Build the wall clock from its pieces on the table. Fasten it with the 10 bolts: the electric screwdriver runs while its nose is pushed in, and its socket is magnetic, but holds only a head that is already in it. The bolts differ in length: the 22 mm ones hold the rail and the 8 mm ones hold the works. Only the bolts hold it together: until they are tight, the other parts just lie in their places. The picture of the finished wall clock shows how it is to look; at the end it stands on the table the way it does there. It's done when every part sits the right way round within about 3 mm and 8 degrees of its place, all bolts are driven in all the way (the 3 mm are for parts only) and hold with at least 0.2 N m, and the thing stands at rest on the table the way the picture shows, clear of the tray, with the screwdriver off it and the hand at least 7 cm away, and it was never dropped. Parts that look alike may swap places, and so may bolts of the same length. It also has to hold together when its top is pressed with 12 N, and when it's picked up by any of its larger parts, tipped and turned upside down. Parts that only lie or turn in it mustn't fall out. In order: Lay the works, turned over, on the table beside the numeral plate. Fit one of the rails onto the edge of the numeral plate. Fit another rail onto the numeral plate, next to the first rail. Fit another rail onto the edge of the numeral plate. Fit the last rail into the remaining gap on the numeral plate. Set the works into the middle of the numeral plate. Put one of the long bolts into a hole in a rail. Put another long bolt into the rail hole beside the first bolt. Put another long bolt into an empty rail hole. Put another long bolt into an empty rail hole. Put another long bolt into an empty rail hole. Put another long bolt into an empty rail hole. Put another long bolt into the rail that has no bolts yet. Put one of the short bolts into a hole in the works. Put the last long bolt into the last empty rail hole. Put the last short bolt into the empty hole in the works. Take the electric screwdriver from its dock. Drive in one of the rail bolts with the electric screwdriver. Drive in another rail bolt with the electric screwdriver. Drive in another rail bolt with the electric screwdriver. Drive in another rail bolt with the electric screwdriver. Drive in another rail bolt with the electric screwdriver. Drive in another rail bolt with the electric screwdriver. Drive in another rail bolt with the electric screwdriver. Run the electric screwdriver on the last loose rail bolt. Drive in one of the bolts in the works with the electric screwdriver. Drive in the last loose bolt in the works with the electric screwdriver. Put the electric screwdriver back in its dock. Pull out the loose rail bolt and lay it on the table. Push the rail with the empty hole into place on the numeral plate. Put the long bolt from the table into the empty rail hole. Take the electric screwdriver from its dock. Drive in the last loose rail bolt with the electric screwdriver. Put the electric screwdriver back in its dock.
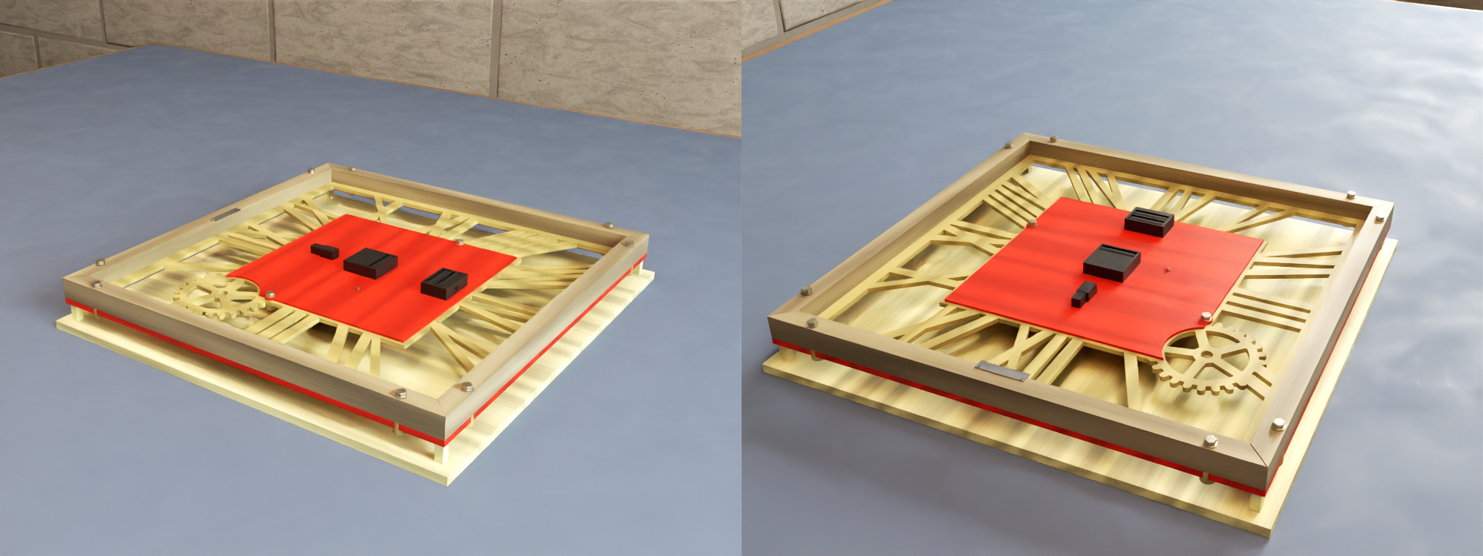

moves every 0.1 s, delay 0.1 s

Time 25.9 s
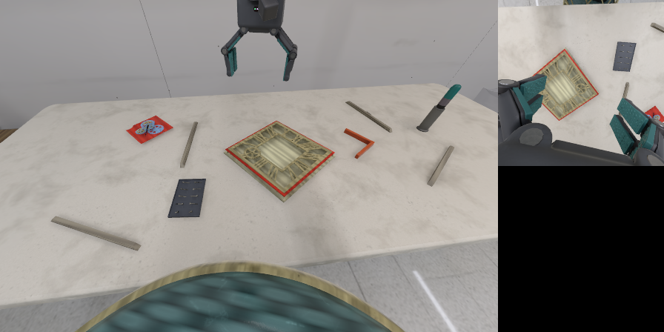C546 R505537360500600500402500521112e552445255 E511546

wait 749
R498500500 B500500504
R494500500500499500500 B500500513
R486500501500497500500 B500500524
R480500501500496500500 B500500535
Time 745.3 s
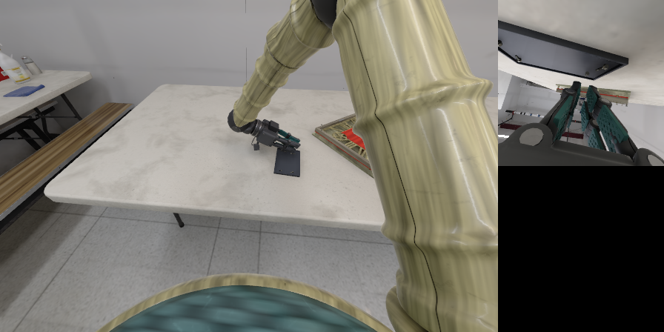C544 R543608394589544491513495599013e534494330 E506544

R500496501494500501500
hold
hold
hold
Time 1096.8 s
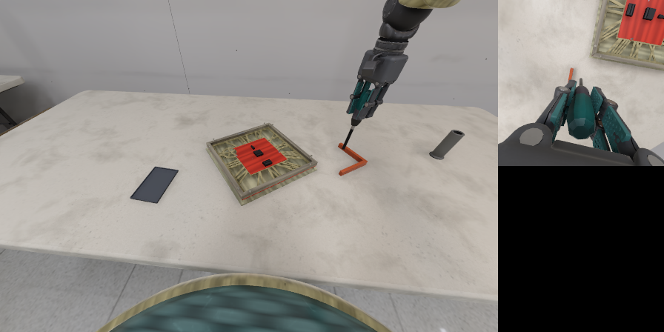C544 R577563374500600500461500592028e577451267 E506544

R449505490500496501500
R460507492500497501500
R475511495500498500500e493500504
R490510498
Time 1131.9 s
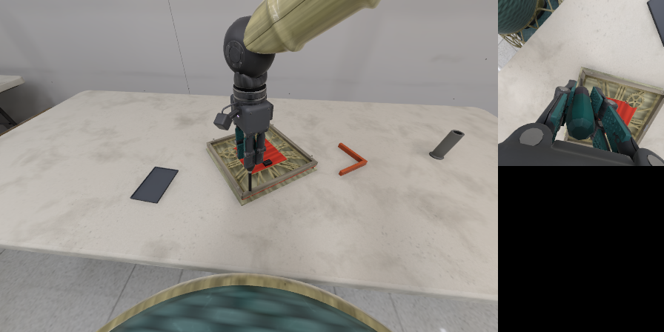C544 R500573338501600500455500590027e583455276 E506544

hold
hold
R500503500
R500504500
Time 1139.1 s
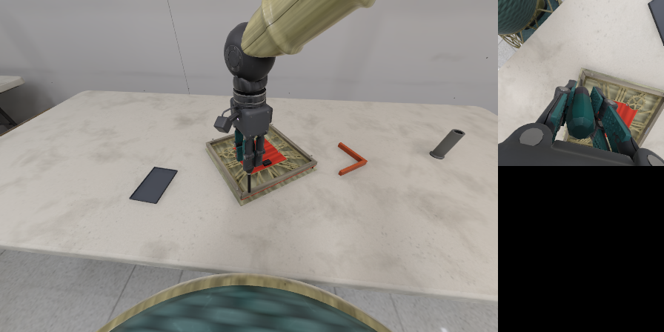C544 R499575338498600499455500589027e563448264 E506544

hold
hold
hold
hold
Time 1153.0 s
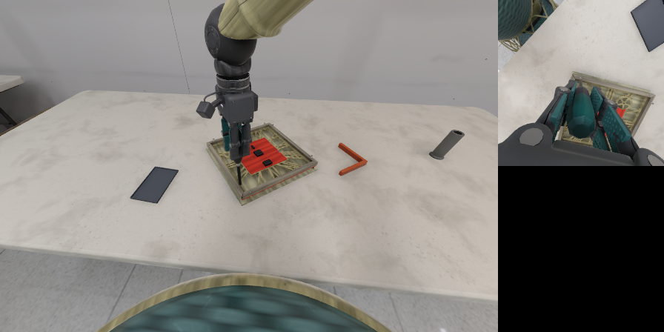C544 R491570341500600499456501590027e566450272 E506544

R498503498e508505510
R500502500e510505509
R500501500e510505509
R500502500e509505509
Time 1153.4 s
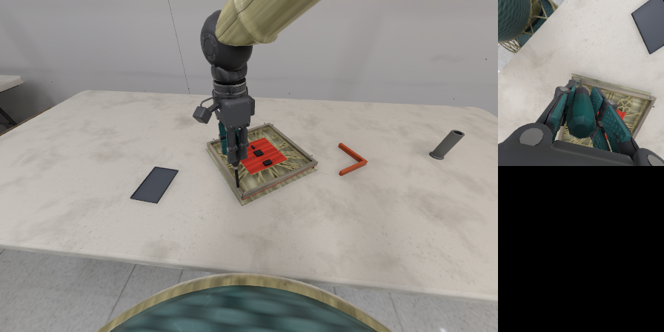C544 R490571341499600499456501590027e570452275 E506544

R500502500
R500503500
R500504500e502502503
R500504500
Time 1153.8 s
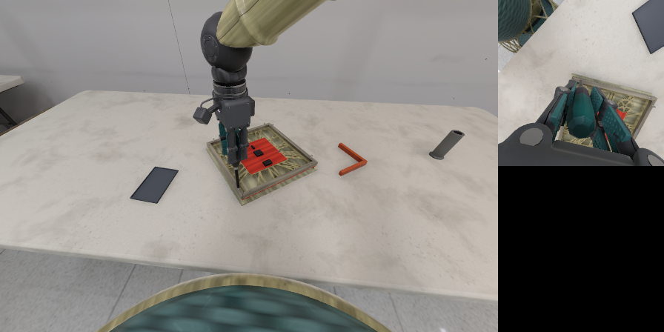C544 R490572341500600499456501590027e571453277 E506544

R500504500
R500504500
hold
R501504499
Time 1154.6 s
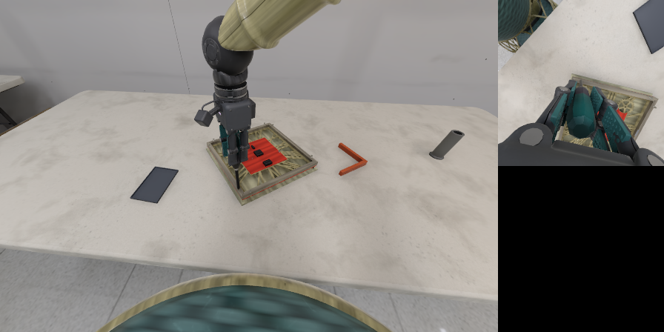C544 R490573341499600499456501590027e572454277 E506544

hold
hold
hold
hold
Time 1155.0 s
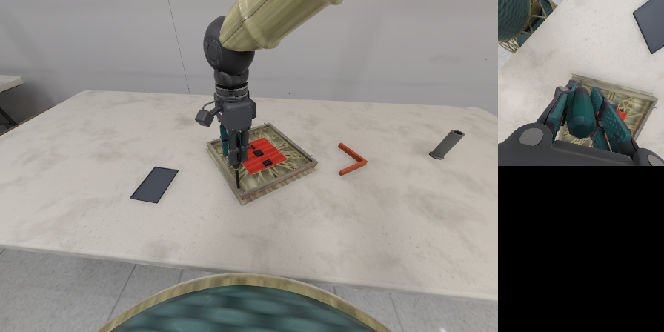C544 R491573341499600499456500590027e572454278 E506544

hold
hold
hold
R500503500
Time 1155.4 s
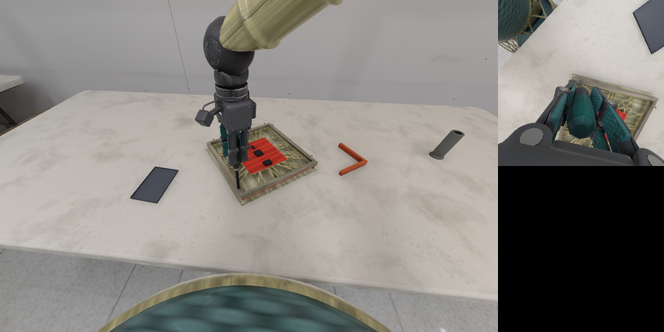C544 R491573341499600499456500590027e572454277 E506544

R500504500
hold
hold
hold
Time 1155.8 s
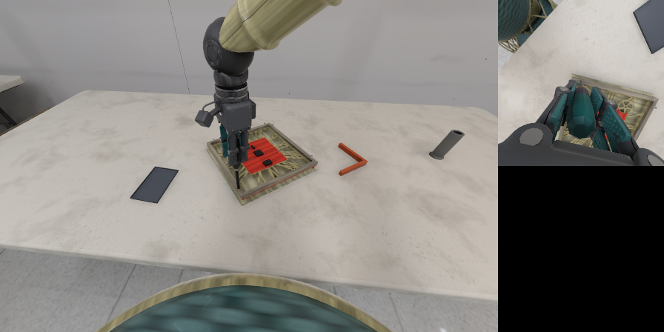C544 R490573341499600499456501590027e572454278 E506544

hold
R500504500
hold
hold
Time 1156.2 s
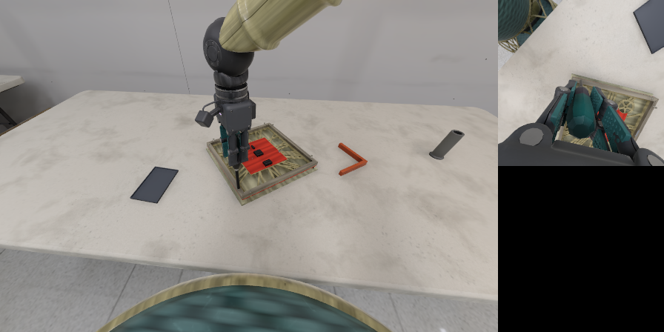C544 R490574341499600499456501590027e572454278 E506544

hold
hold
hold
R500504500
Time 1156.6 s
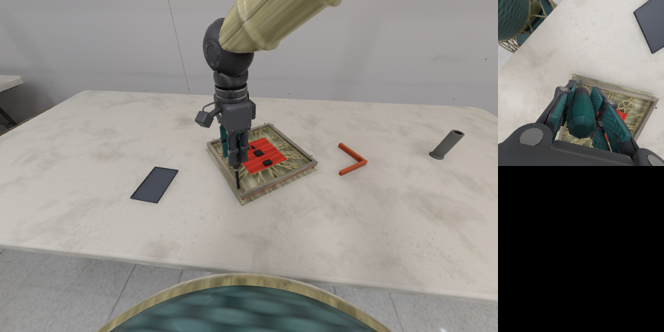C544 R490574341499600499456501590027e572454278 E506544

hold
hold
hold
hold
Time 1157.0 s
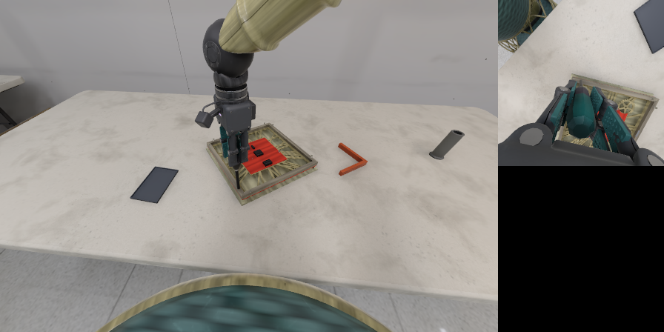C544 R490574341499600499456501590027e571454278 E506544

hold
hold
R500504500
hold
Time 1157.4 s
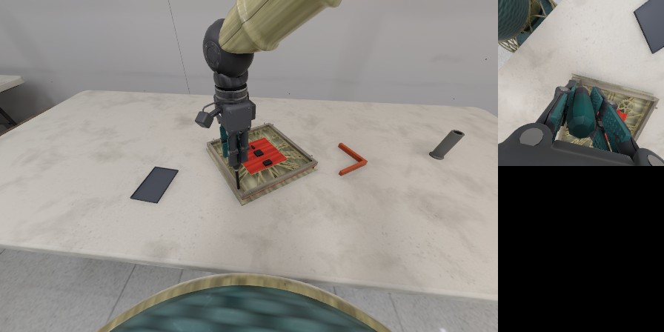C544 R490574341499600499456501590027e571454278 E506544

hold
hold
hold
hold
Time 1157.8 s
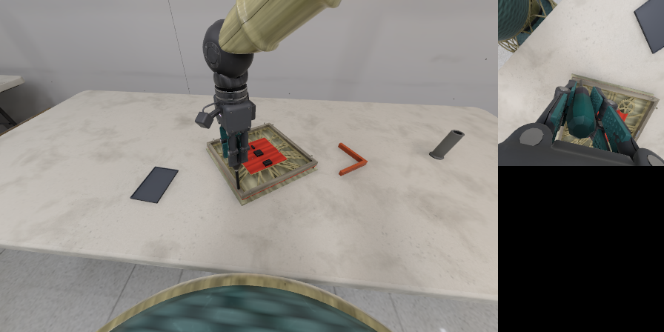C544 R490574341499600499456501590027e571454278 E506544

R500504500
hold
hold
hold
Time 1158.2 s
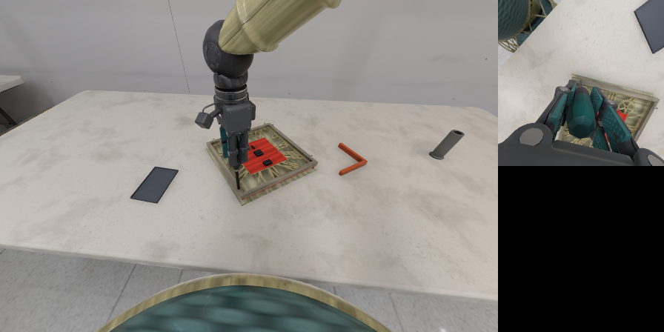C544 R490574341499600499456501590027e571454278 E506544

hold
hold
hold
R500504500
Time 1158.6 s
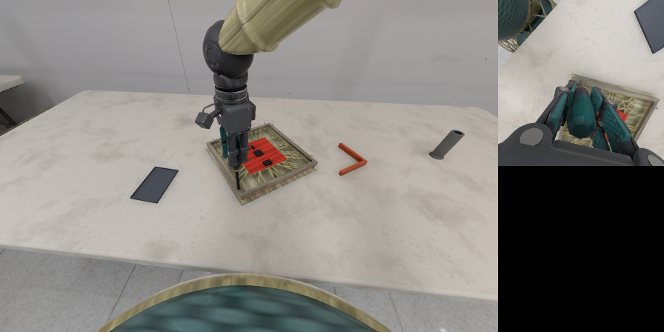C544 R490574341499600499456501590027e571454278 E506544

hold
hold
hold
hold
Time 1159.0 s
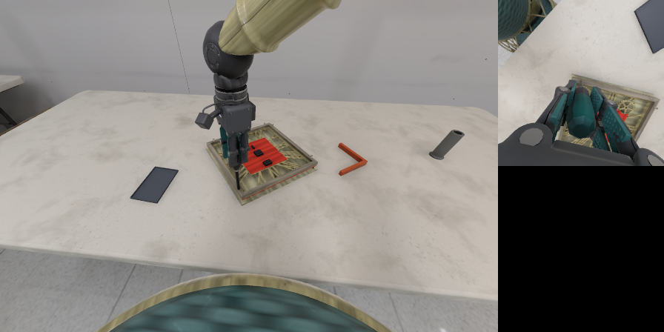C544 R490574341499600499456501590027e571454278 E506544

hold
R500504500
hold
hold
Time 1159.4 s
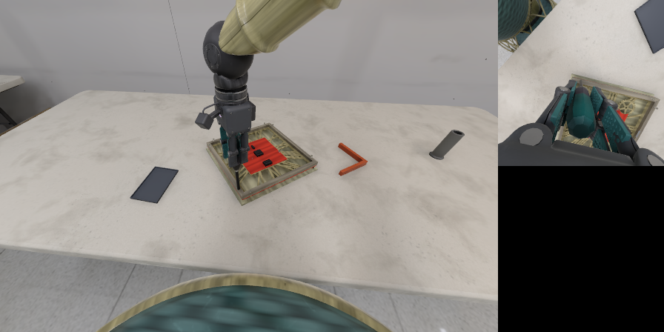C544 R490575341499600499456501590027e571454278 E506544

hold
hold
hold
R500504500
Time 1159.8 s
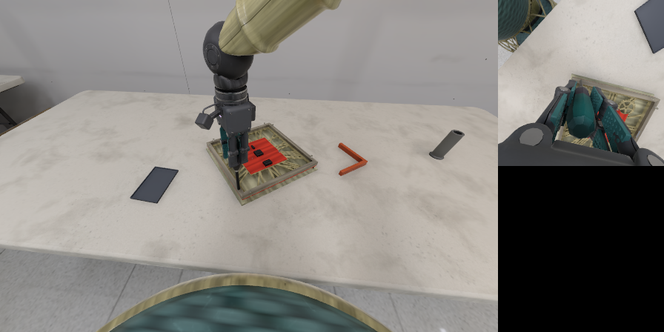C544 R490575341499600499456501590027e571454278 E506544

hold
hold
hold
hold
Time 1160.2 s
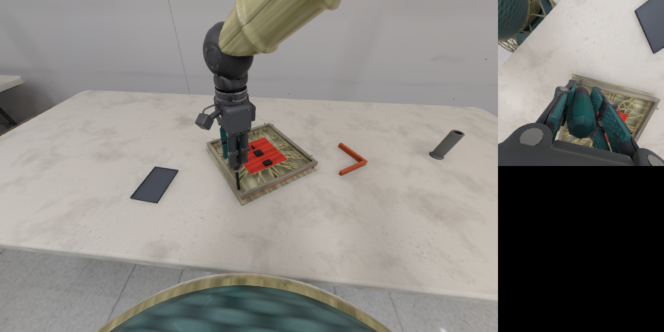C544 R490575341499600499456500590027e571454278 E506544

hold
R500504500
hold
hold
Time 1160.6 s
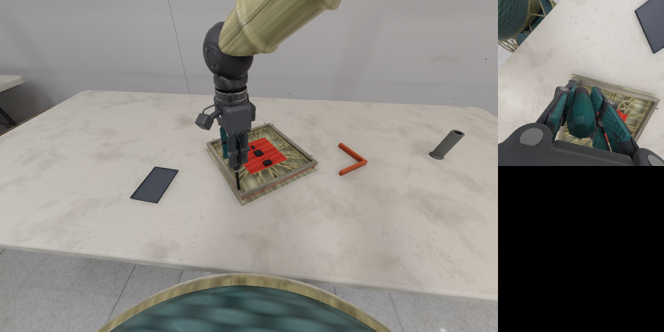C544 R490575341499600499456500590027e571454278 E506544

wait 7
R500504500
hold
hold
hold
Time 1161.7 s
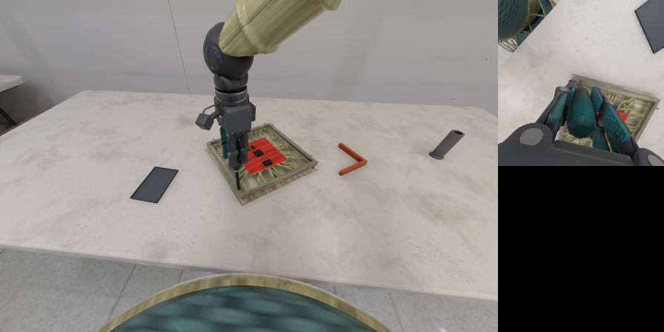C544 R490575341499600499456500590027e571454278 E506544

hold
hold
hold
hold
Re387472424
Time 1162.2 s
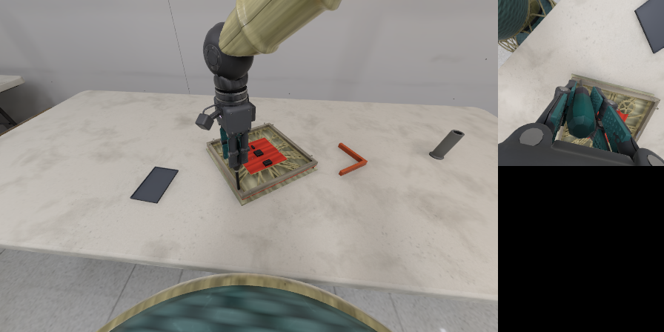C544 R490575341499600499456500590027e571454278 E506544

hold
hold
hold
hold
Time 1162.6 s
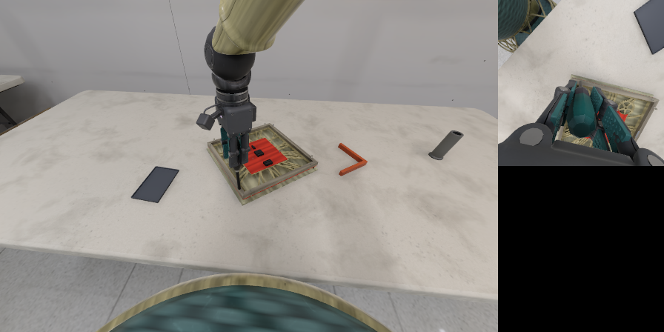C544 R491575341500600499456501590027e543446259 E506544

hold
hold
hold
hold
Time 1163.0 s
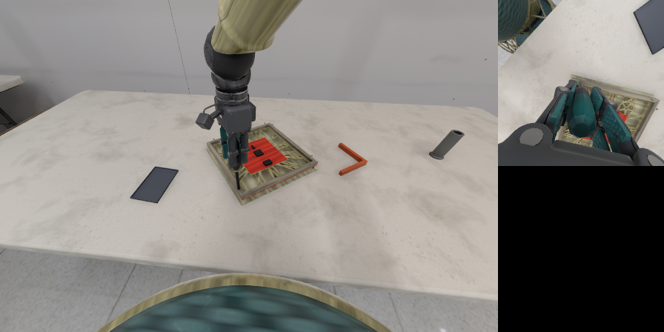C544 R490575341499600499456501590027e543446259 E506544

R502504500
hold
hold
hold
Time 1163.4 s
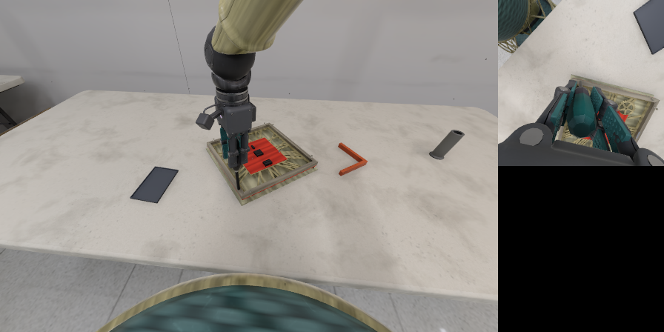C544 R490575341498600499456500590027e544446259 E506544

hold
hold
hold
hold
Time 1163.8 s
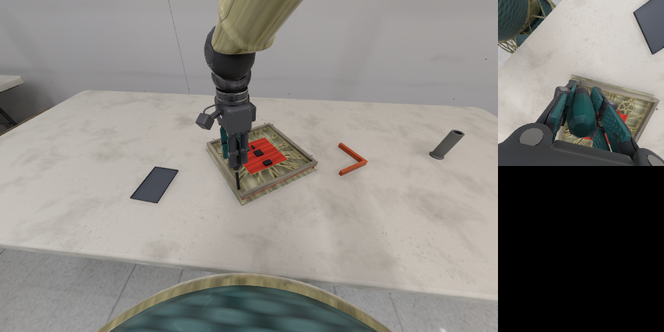C544 R490575341498600499456500590027e544446259 E506544

hold
hold
hold
hold
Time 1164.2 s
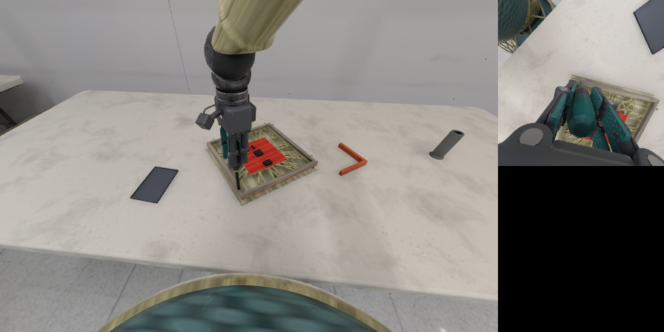C544 R490575341498600499456500590027e544446259 E506544

hold
hold
R501502500
R501491500e507499500
R500478502e519498501
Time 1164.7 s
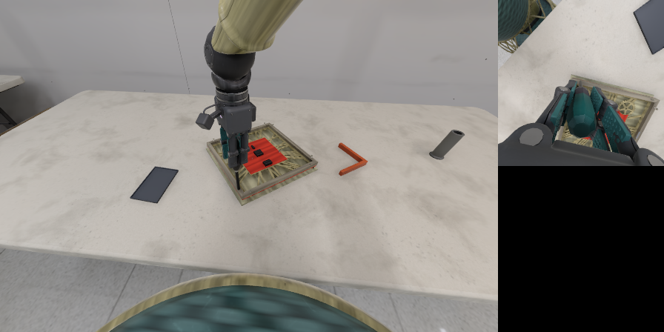C544 R490574340498600499456500590027e545446259 E506544

R495475512e525502513
R488480523e525508531
R482490536e523516549
R479498543500500501500e513520555
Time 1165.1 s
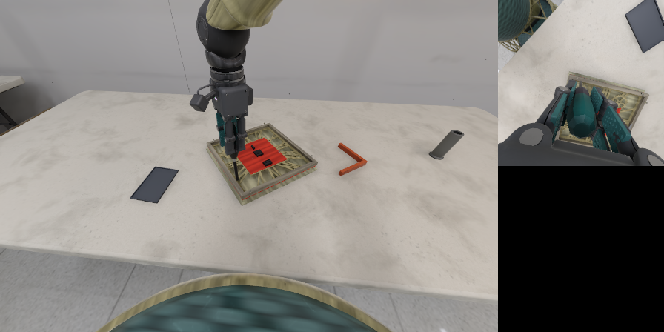C544 R487565347500600499456501590027e555450271 E506544

R478501545
R477501544500500501500e484518538
R475500544500500501500
R476500546
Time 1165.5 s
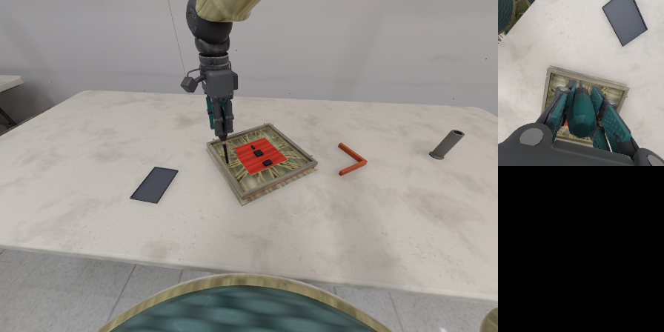C544 R478565367499600498456502590027e551458290 E506544

R476500547501500502500e479520534
R475500546
R477501544
R479501540e480524529
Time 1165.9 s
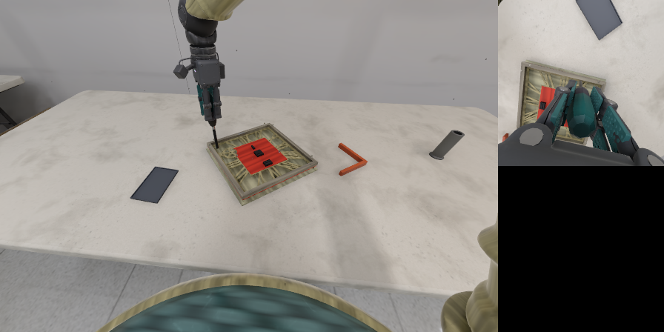C544 R468566387497600497456501590027e541468304 E506544

R486505527500500501500
R493510514
R498507505
hold
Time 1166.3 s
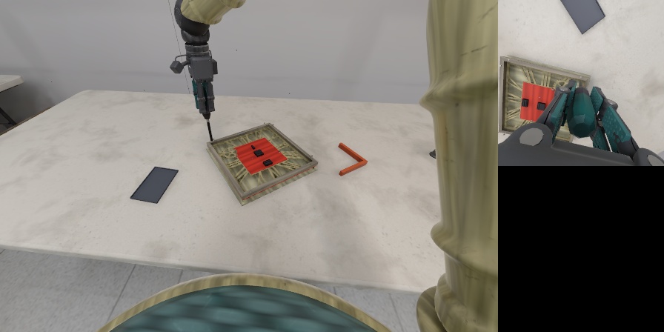C544 R463569397496600497456501590027e538474311 E506544

hold
hold
hold
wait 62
R498500498
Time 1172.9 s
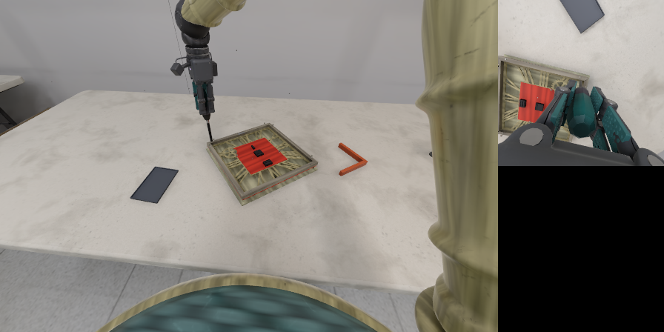C544 R463569398496600497456501590027e538474311 E506544

R495502494
R493503492
R495504494
R499504497
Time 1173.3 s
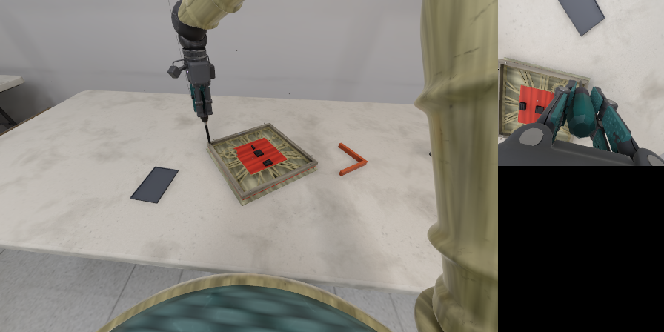C544 R461571395497600498456501590027e536473310 E506544

hold
R500501499
R499501499
R499502499
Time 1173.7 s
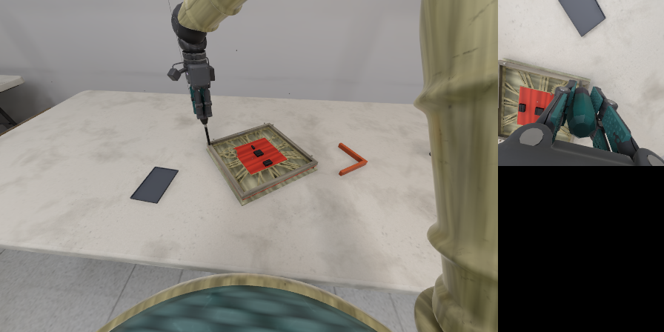C544 R461572395496600498456501590027e536473310 E506544

R500503499
R500504499
R500504500
R500504500
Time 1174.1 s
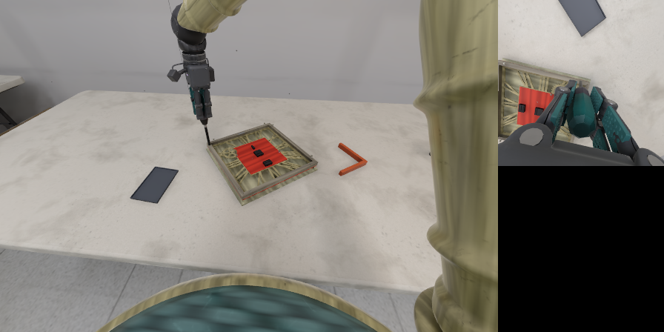C544 R461572395497600498456500590027e536473310 E506544

R500505500
R501505499
hold
R502505499
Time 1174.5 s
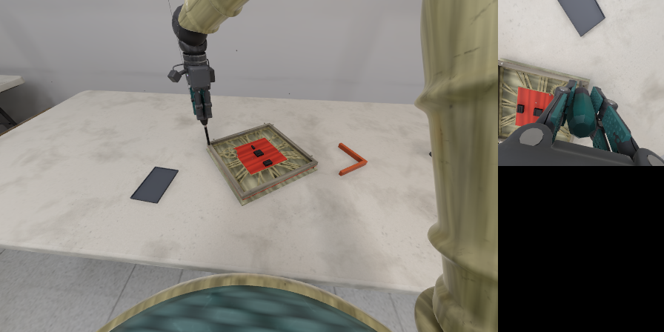C544 R461573395496600499456499590027e536473310 E506544

hold
hold
hold
hold
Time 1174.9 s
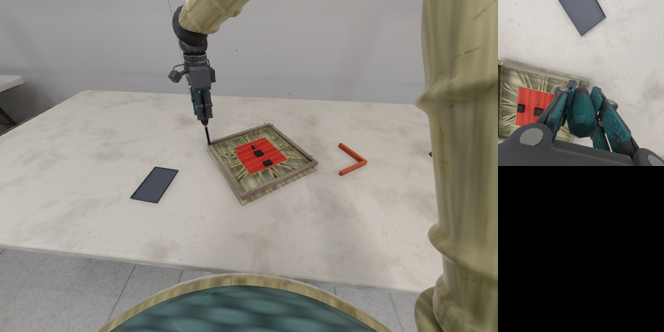C544 R461573395496600498456500590027e536473310 E506544

hold
hold
hold
hold
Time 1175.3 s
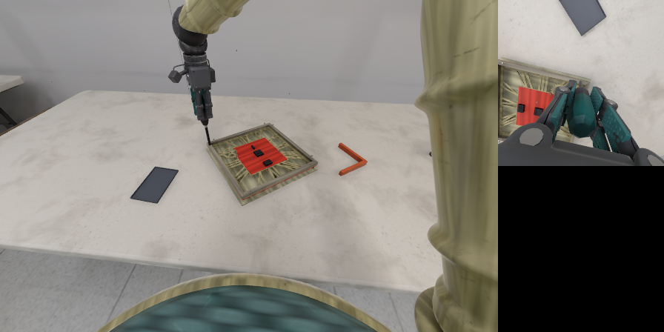C544 R461573395496600498456500590027e536473310 E506544

hold
hold
hold
R500505499
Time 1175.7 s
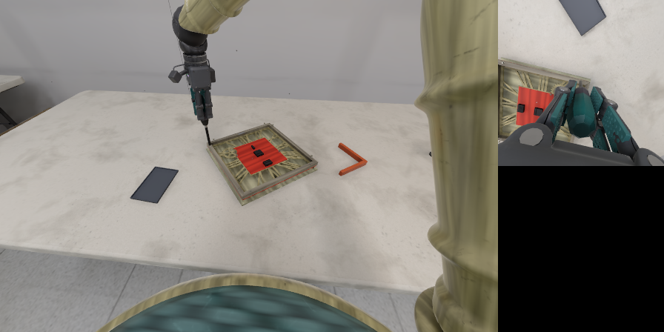C544 R461573395496600498456500590027e536473310 E506544

hold
hold
R500504499
R500505499
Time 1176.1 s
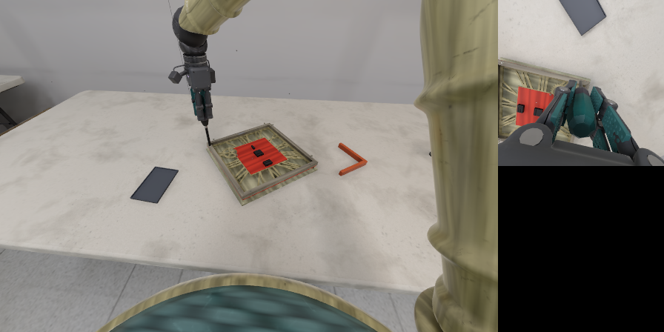C544 R461573395496600499456500590027e536473310 E506544

hold
hold
hold
R500505499
